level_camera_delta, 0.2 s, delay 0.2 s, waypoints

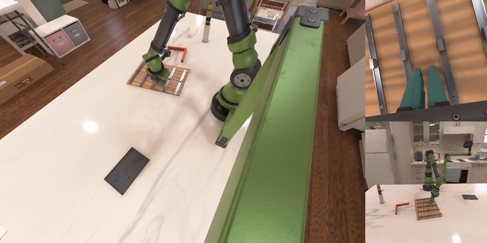R -115 498 546, -1 89 46, 93 18 -33, 11. Camera 530, 0 87 50, 100 0 0

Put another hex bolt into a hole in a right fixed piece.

R494498492525498472511
